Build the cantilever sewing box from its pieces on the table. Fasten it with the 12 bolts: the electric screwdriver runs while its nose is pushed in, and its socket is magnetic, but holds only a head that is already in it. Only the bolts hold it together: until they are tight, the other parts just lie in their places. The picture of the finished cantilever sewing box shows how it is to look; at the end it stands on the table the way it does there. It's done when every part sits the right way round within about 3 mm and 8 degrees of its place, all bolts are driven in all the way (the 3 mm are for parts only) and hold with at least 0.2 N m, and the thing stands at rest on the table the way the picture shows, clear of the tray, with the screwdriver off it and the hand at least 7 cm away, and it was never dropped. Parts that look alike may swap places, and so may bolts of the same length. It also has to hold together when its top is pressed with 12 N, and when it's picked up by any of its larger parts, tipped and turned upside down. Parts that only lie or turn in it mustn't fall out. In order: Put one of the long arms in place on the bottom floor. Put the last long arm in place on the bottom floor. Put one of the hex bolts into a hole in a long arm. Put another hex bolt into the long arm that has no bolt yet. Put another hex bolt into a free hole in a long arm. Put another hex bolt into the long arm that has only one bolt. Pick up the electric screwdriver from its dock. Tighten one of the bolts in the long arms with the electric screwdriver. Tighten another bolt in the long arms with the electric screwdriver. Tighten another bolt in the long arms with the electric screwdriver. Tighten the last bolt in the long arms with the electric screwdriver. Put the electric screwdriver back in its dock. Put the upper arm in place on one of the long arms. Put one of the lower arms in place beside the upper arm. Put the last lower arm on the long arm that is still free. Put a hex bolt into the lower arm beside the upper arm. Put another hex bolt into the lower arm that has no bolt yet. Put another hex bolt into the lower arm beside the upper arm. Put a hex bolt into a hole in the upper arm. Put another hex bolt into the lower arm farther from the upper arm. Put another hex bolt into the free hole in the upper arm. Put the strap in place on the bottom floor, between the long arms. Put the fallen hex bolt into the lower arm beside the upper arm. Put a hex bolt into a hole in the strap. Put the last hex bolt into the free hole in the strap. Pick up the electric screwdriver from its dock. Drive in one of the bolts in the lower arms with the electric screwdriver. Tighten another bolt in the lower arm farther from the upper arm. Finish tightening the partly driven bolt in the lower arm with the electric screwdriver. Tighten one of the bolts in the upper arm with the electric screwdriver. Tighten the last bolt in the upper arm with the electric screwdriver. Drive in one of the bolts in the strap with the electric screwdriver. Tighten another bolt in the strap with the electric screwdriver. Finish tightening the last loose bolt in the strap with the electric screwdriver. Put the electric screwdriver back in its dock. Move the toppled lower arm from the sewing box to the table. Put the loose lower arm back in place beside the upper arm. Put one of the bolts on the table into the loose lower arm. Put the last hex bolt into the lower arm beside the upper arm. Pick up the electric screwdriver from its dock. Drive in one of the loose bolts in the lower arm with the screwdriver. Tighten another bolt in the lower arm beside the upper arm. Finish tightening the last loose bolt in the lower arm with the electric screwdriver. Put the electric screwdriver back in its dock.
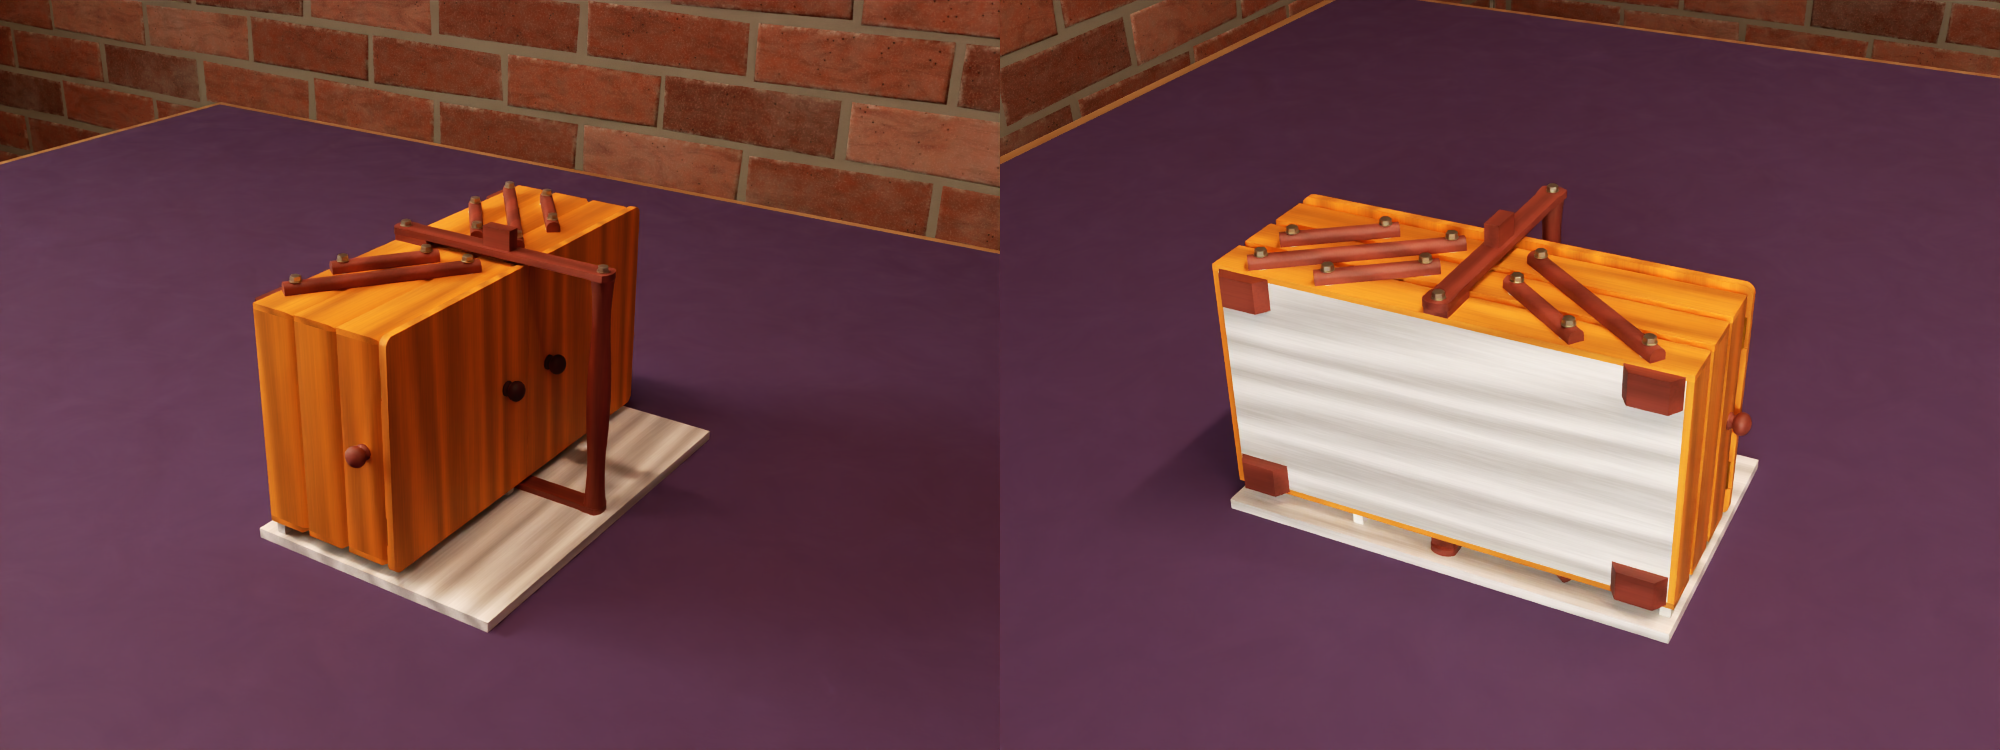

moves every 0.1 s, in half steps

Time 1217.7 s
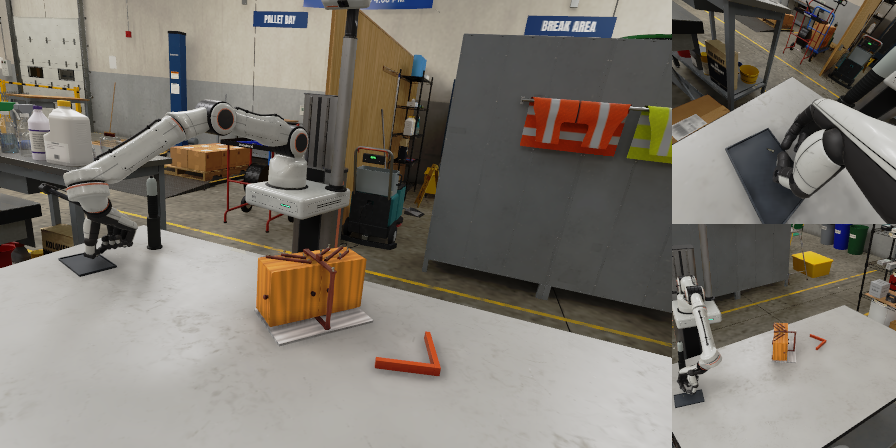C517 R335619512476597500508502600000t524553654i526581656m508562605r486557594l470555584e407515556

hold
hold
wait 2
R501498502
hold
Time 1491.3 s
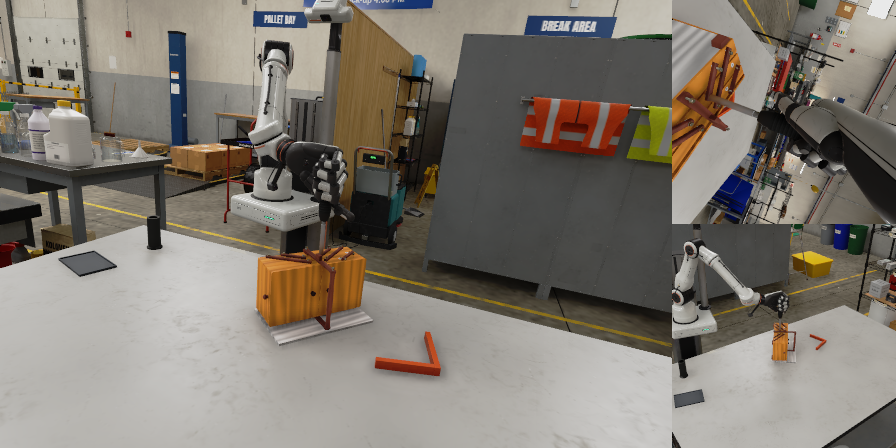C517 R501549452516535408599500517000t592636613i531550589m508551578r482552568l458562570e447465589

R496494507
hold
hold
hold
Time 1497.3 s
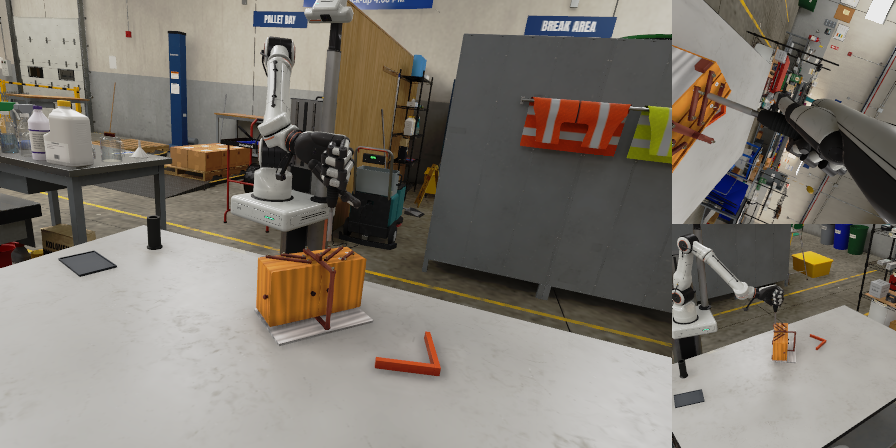C517 R505543464516533407599500517000t592636613i531550589m508551578r483552568l458562570e447460601

R499498504
hold
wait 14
R499502502
R499508502
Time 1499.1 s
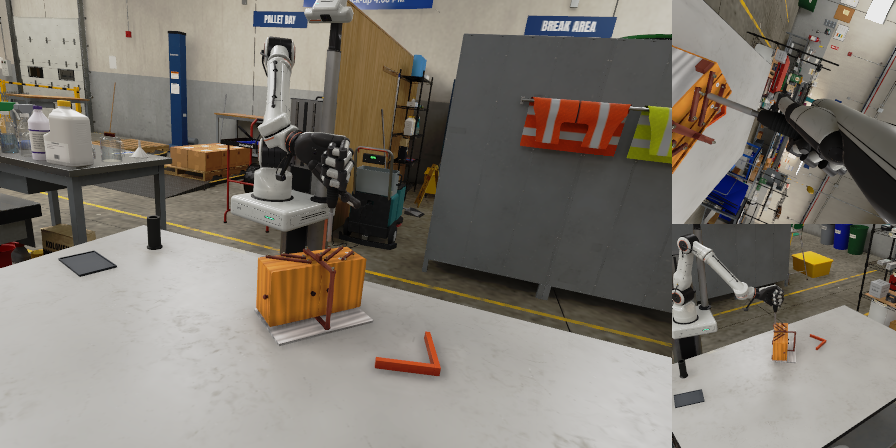C517 R505543464516533407598500517000t592636613i531550589m508551578r483552568l458562570e447460601

R502510501
R502508501
R501506502
R499506504
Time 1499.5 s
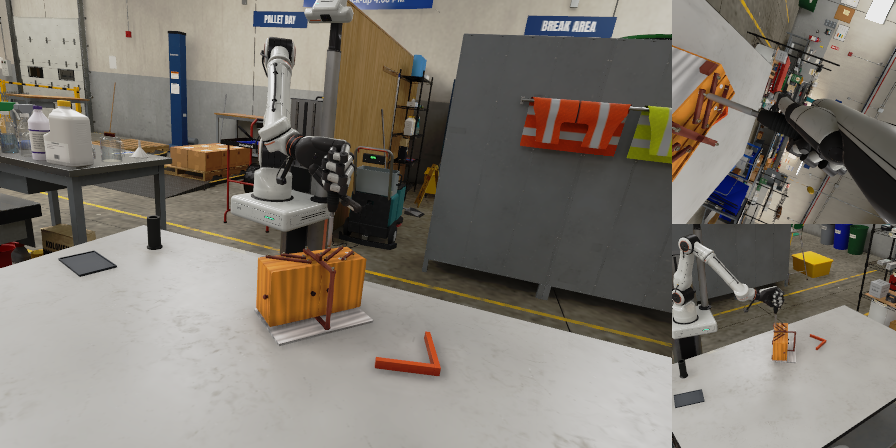C517 R505546463516533407598500517000t592636613i531550589m508551578r483552568l458562570e447461599

R500508500
R501514498
R501514498
hold
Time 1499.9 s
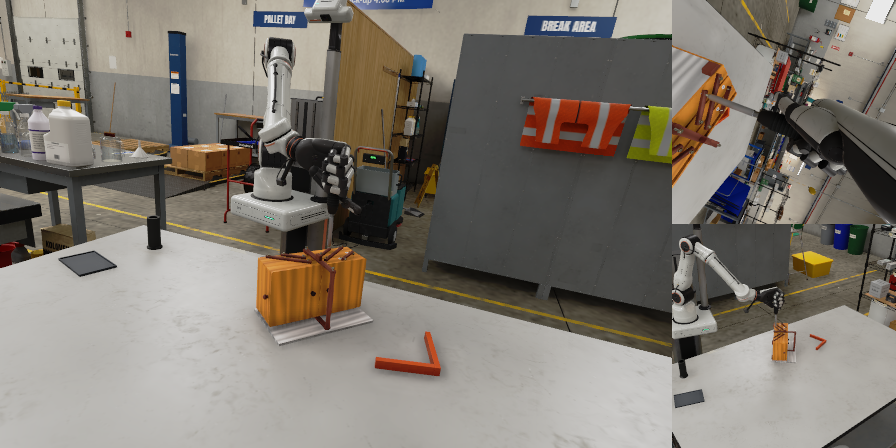C517 R506547463516534407598500517000t592636613i531550589m508551578r482552568l458562570e448461598

hold
hold
hold
hold
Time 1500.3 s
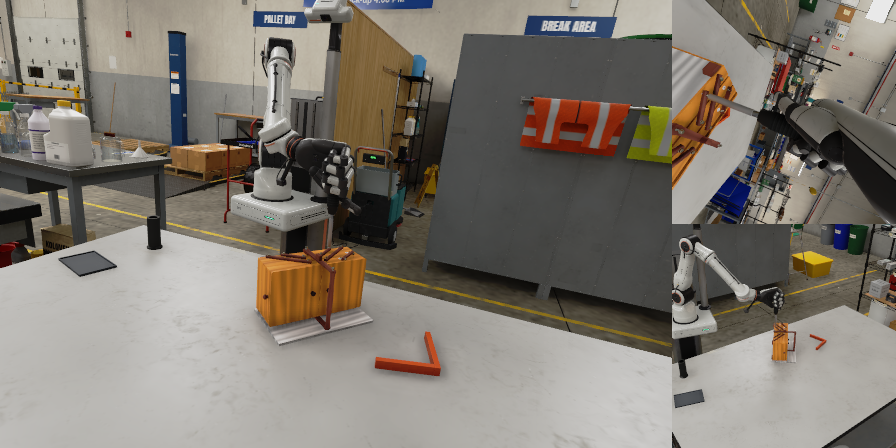C517 R506547463516534408598500517000t592636613i531550589m508551578r482552568l458562570e448461598

hold
R499506502
hold
R498508499
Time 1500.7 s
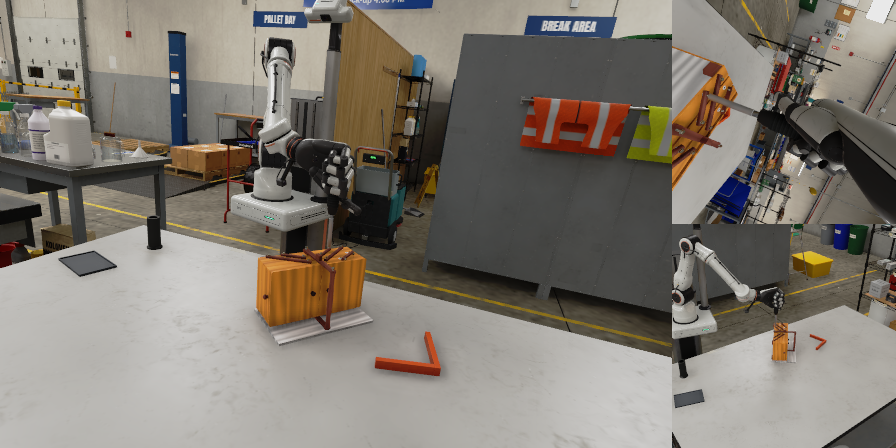C517 R506548463516535408598500517000t592636613i531550589m508551578r482552568l458562570e448461597

R498510499
R498510499
hold
hold
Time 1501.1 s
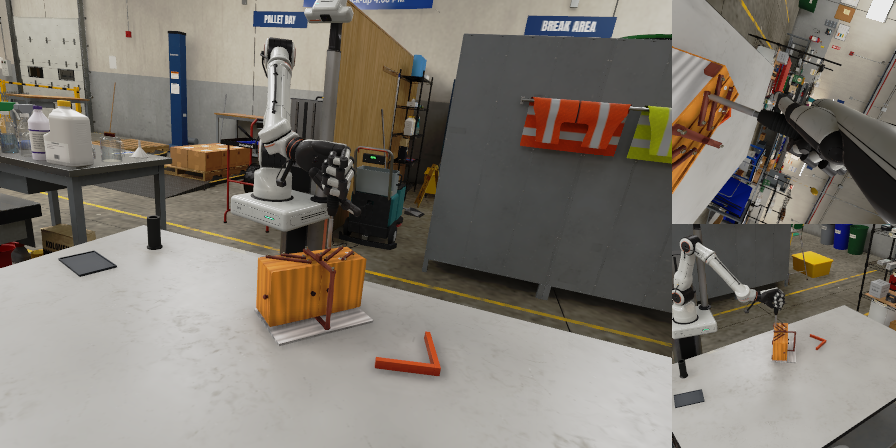C517 R506548462516535408598500517000t592636613i531550589m508551578r482552568l458562570e448462597

hold
hold
R498508501
hold
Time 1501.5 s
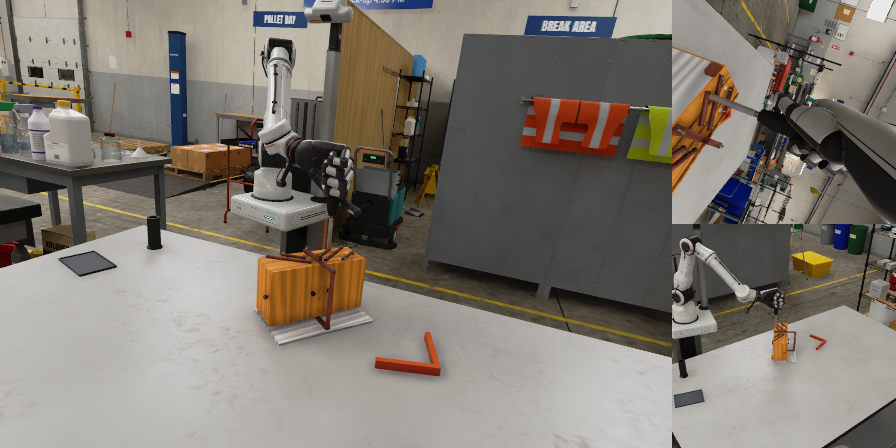C517 R506548462516535408598500517000t592636613i531550589m508551578r482552568l458562570e448462597

hold
hold
hold
hold
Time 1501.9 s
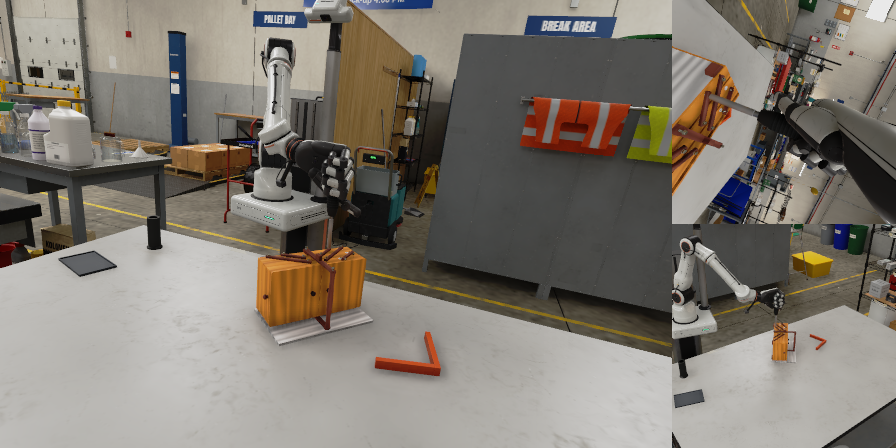C517 R506549462516535408598500517000t592636613i531550589m508551578r482552568l458562570e448462597

R499506502
hold
hold
R499506502
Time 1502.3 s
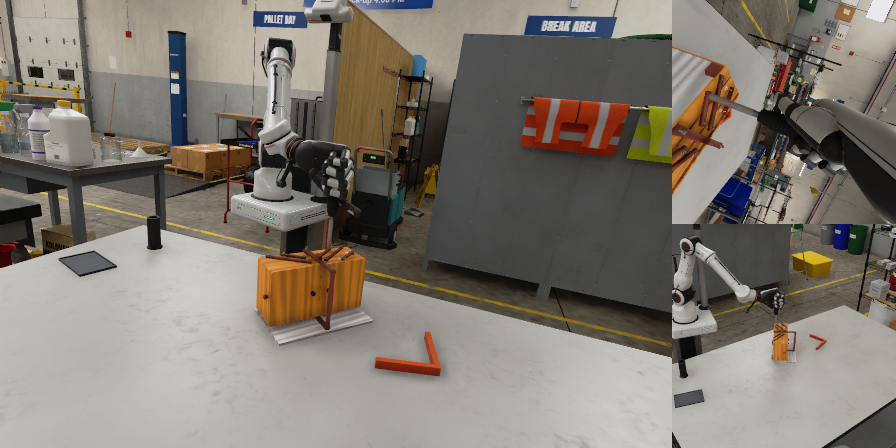C517 R506549462516535408598500517000t592636613i531550589m508551578r482552568l458562570e448462596

hold
R498508501
hold
hold
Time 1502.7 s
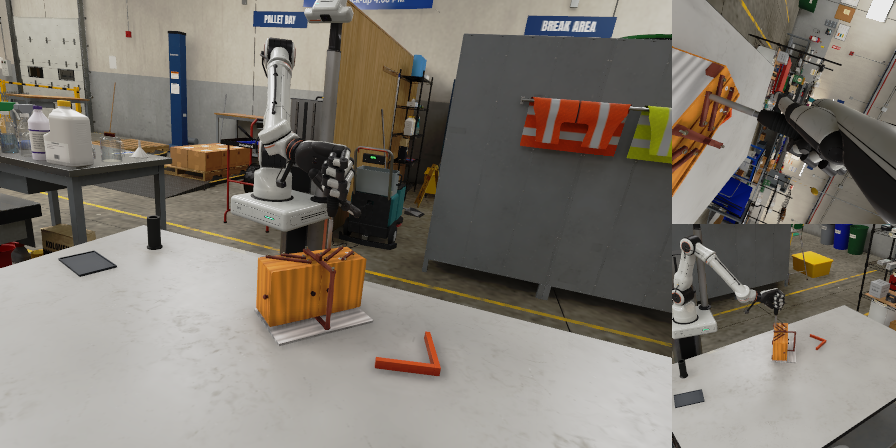C517 R506549462516535408598500517000t592636613i531550589m508551578r482552568l458562570e448462596

hold
R498506501
hold
hold
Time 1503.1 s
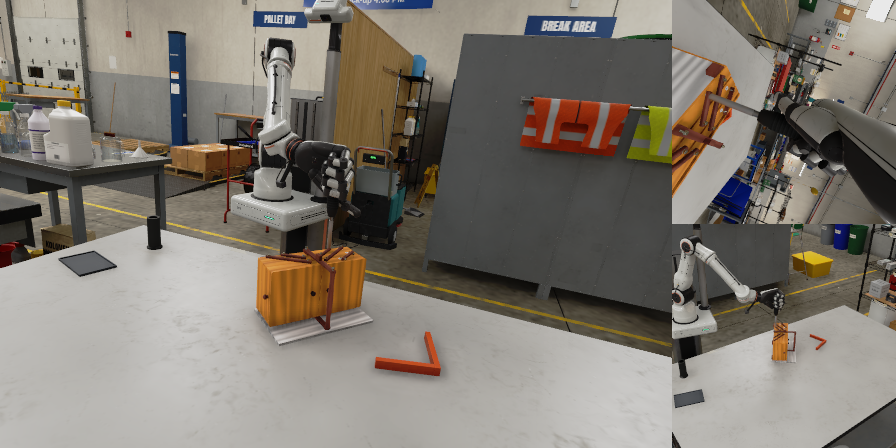C517 R506549462516535408598500517000t592636613i531550589m508551578r482552568l458562570e448462596

hold
R499506502
hold
R498508501
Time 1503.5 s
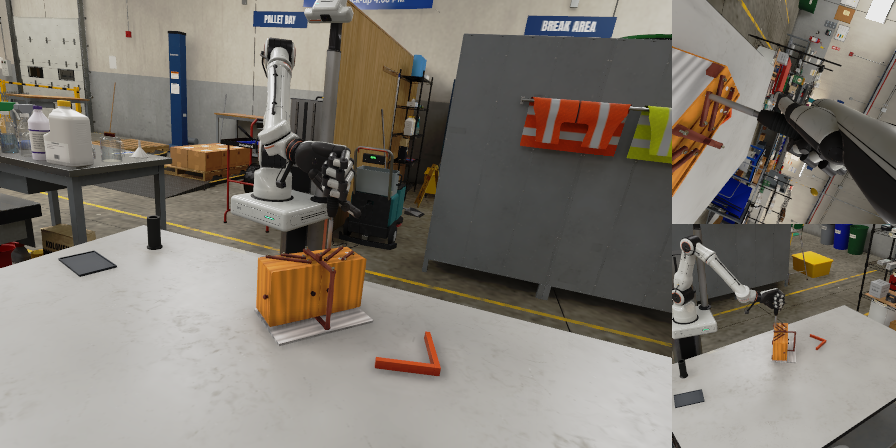C517 R506549462517535408598500518000t592636613i531550589m508551578r482552568l458562570e448462596

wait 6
R499508502
hold
hold
hold
R499510502
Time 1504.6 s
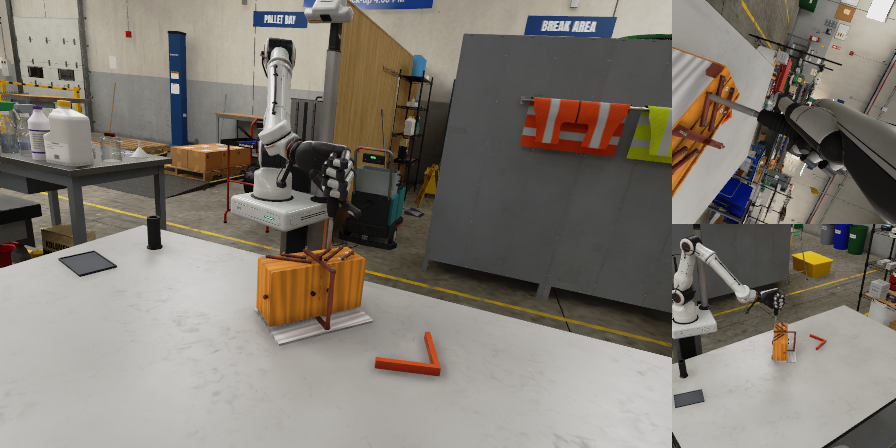C517 R506549462516536408598500517000t592636613i531549589m508551578r482552568l458562570e448462596

hold
hold
hold
hold
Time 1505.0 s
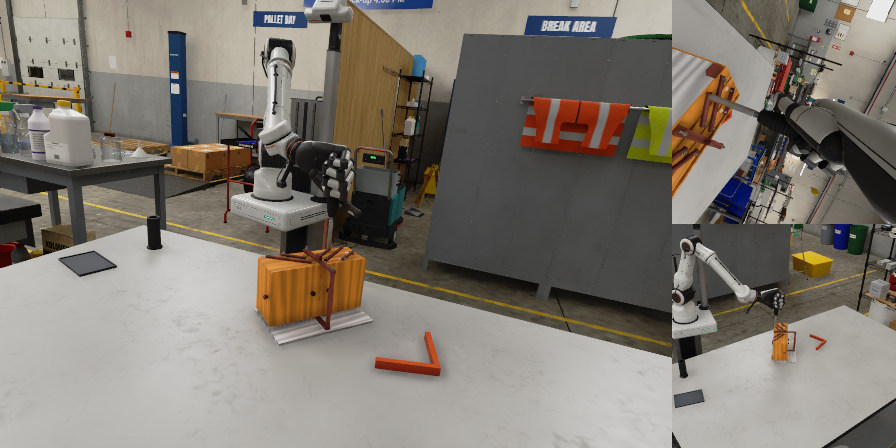C517 R506549462516536408598500517000t592636613i531549588m508551578r482552568l458562570e448462596

hold
hold
R497508503
R494498509
R493492513
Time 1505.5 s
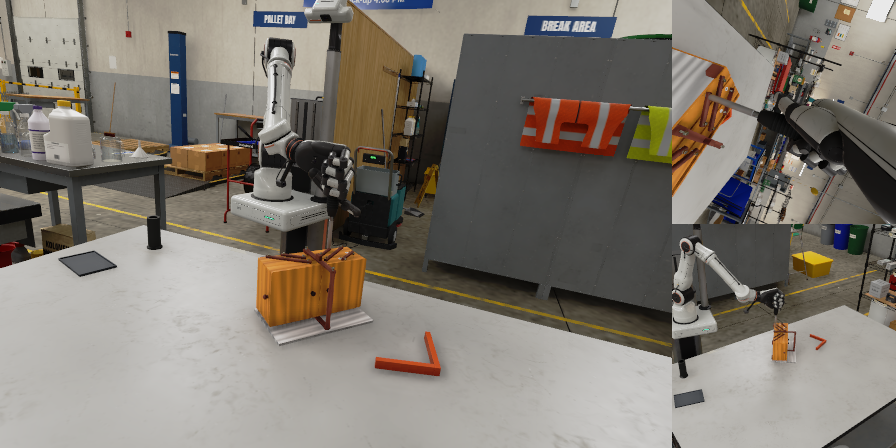C517 R505548463516535408598500517000t592636613i531550589m508551578r482552567l458562570e448462597

R496494509
R497500505
hold
hold
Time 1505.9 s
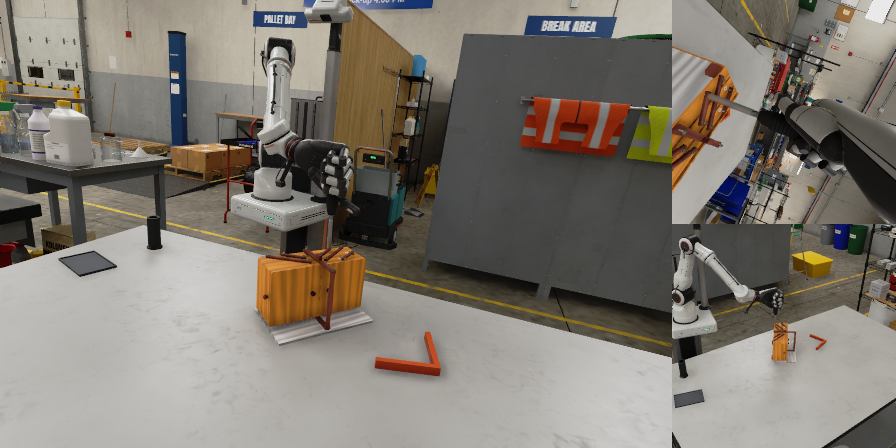C517 R505548463516534407598500517000t591636613i531550589m508551578r482552567l458562570e447461598

hold
hold
R499500502
R501498502
hold
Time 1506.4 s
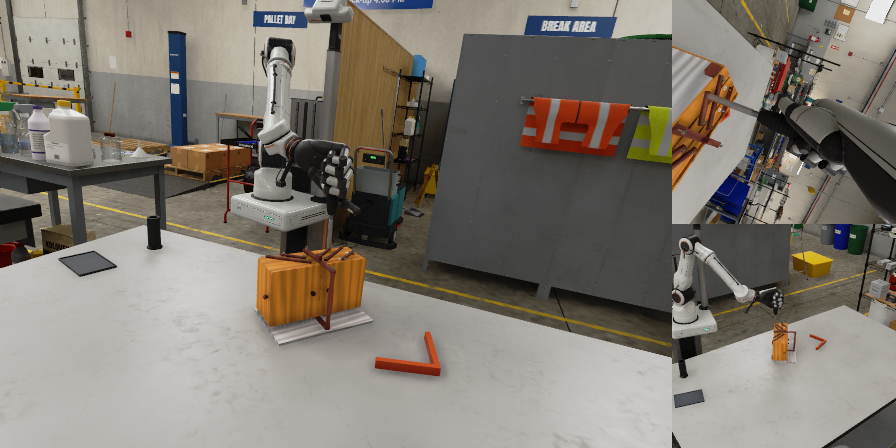C517 R505548463516533407598500517000t592636613i531550589m508551578r482552567l458562570e448461598

R499498502
hold
hold
hold
R499492502
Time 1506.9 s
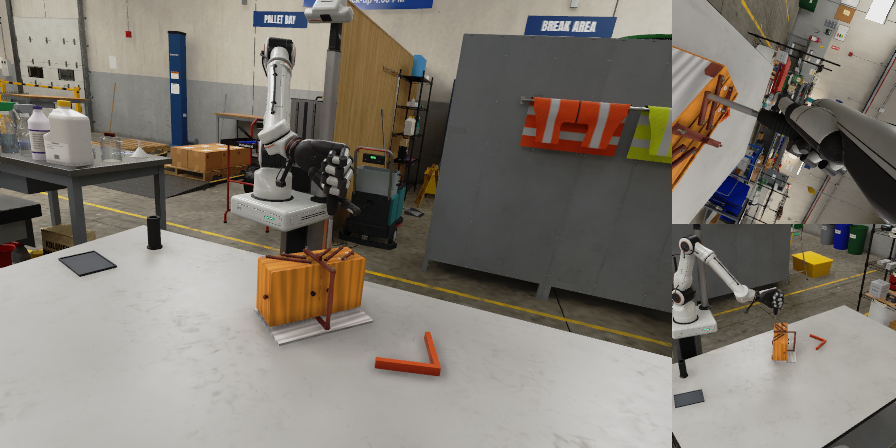C517 R505548463516533407598500517000t592636613i531550589m508551578r482552567l458562570e448461598

R499476502
R498466501
R497476503
hold
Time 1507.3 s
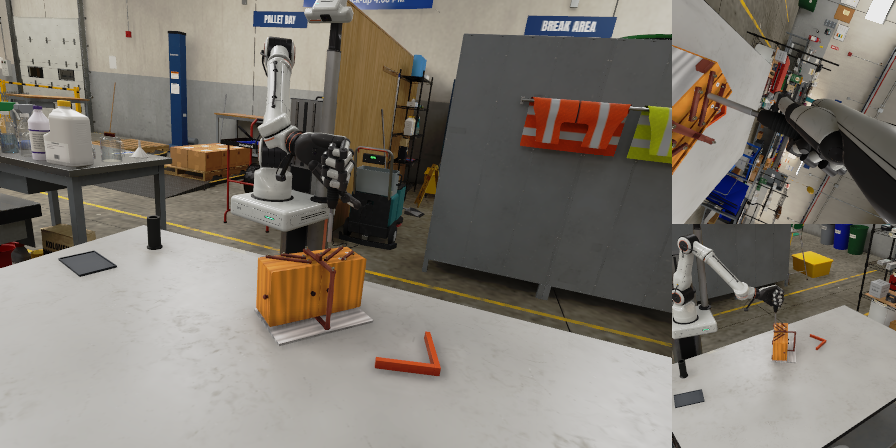C517 R505543463516533407598500517000t592636613i531550589m508551578r483552567l458562570e447460600

hold
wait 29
R499496502
R492490500
R481482495
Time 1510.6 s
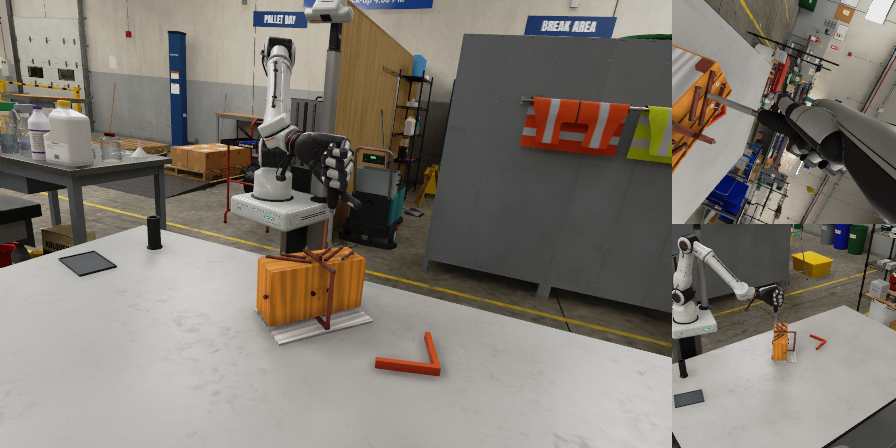C517 R505543463516533407598500517000t592636613i531550589m508551578r483552567l458562570e447460600

R466484487502500501500
R456492478
R456500478
R461502482
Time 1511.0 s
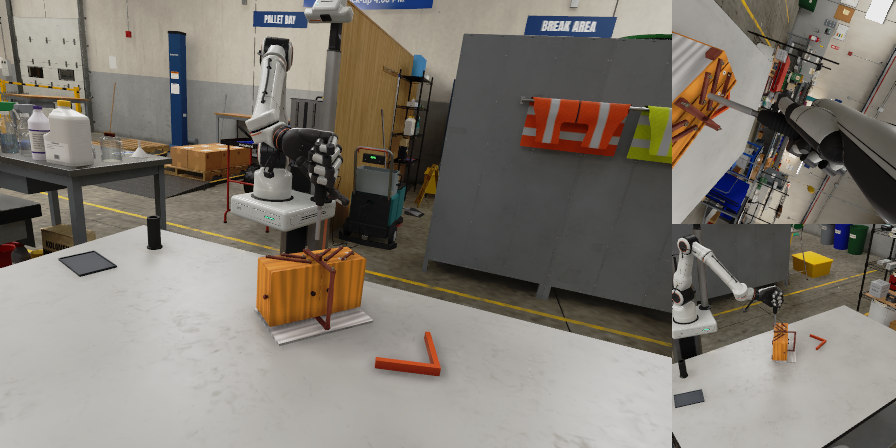C517 R497541459516533407598500517000t592636613i531550589m508551578r483552567l458562570e445461598

R470502488
R475504493502502501500
R486502498
R494498500
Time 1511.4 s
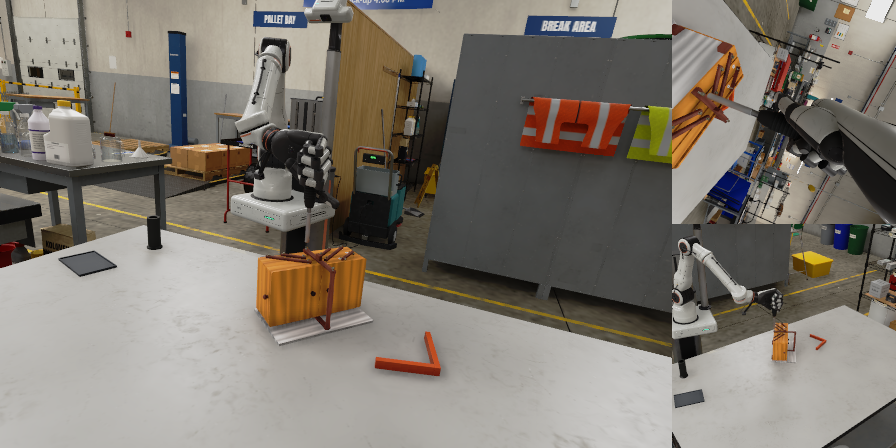C517 R491543457516534407599500517000t592636613i531550589m508551578r483552567l458562570e444462596

hold
hold
hold
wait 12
R499500502
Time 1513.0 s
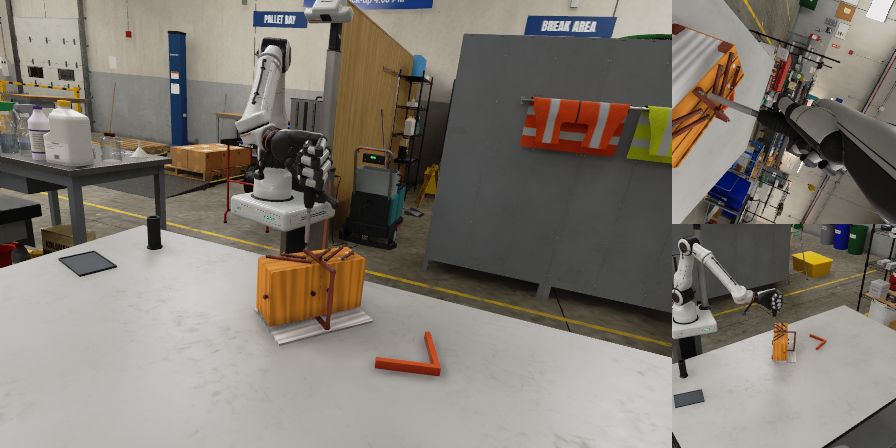C517 R491543456516534407599500517000t592636613i531550589m508551578r483552567l458562570e444462596

R501502502
R501504502
R499504502
R499504502
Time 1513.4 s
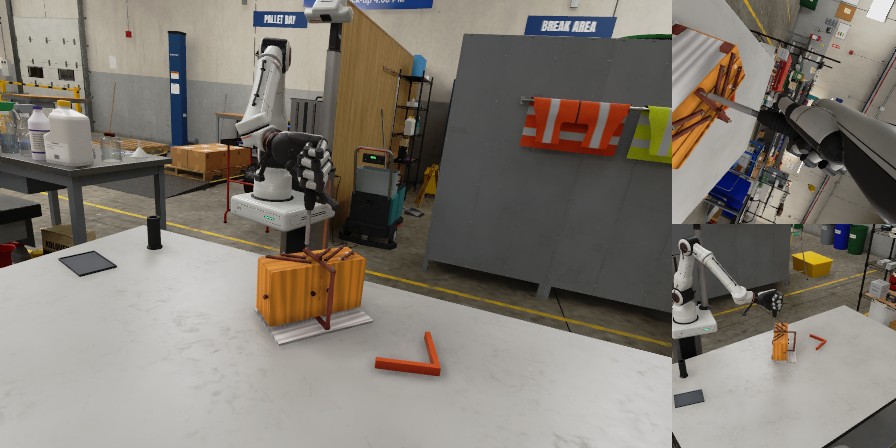C517 R491544456516534407599500517000t592636613i531550589m508551578r483552567l458562570e444462595

R499504502
hold
R499500504
R499500504
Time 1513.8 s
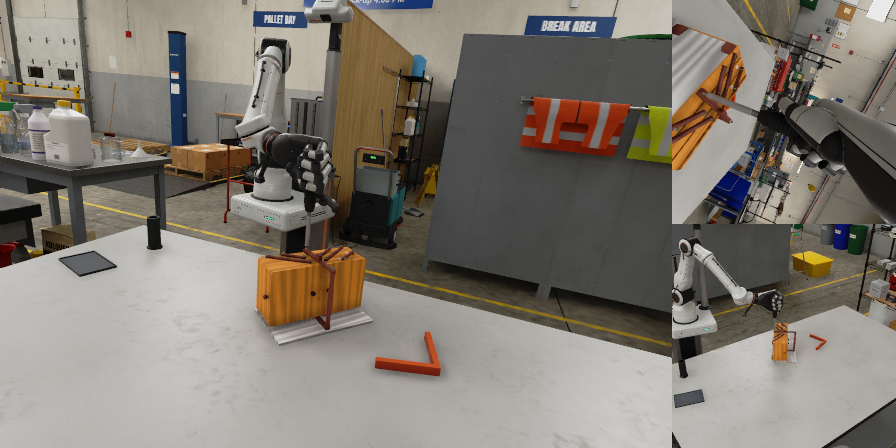C517 R491545456516534407599500517000t592636613i531550589m508551578r483552567l458562570e444462595

hold
hold
R499498502
R499500502
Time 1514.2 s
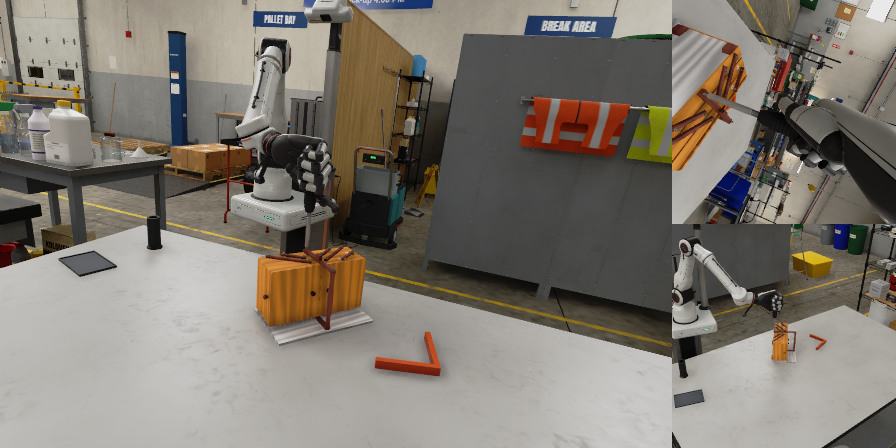C517 R491545456516533407599500517000t592636613i531550589m508551578r483552567l458562570e444462594

hold
R499498504
hold
hold
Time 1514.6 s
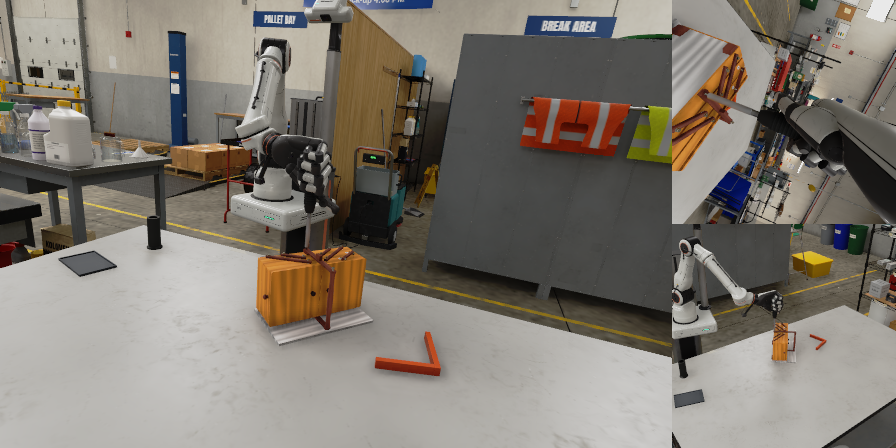C517 R491546456516534407599500517000t592636613i531550589m508551578r483552567l458562570e444462594

hold
hold
hold
hold
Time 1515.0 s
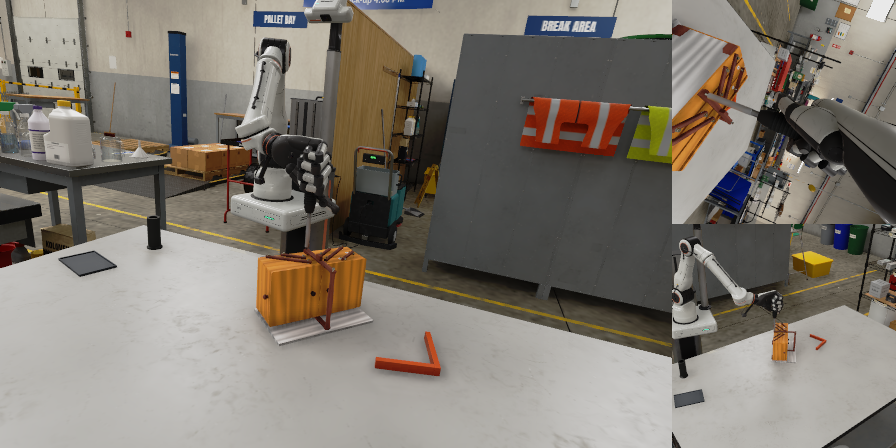C517 R491546456516534407599500517000t592636613i531550589m508551578r483552567l458562570e444462594

hold
R497496503
hold
R497498503
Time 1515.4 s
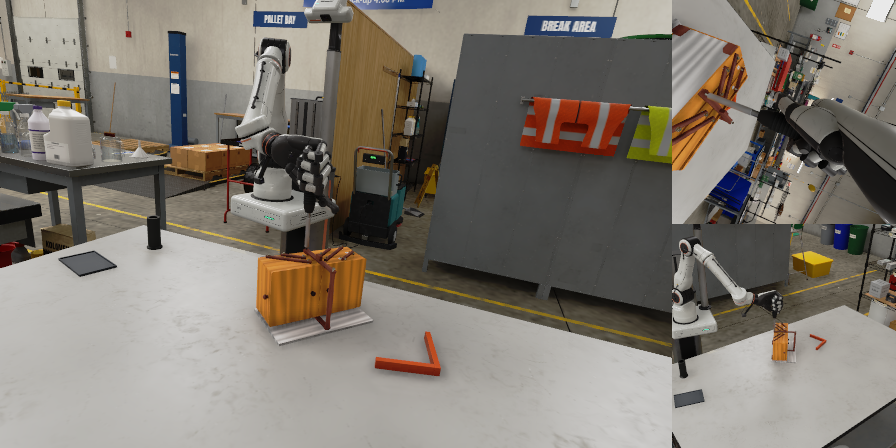C517 R491546456516533407599500517000t592636613i531550589m508551578r483552567l458562570e444462594

hold
hold
hold
hold
